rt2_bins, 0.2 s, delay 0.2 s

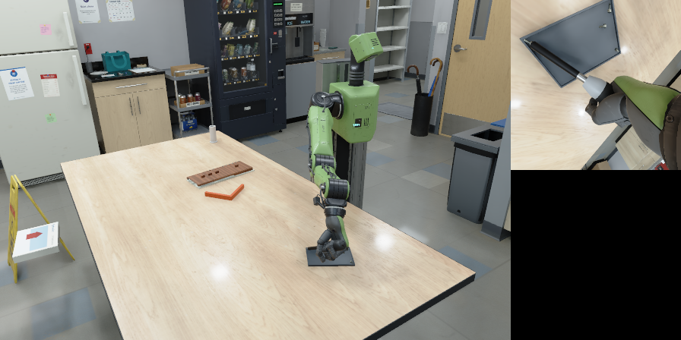R 748 -402 66, 49 -76 -43, 29 60 -74, 0, tips 35 64 102, 20 38 67, 5 37 66, -9 35 60. Base. Camera 1657 -738 778, -91 15 -40, 18 98 -4

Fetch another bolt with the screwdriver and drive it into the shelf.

0 130 129 130 128 128 128 255 128 128 128 128 128 128 128 128 129 128 128 128 128 128 128
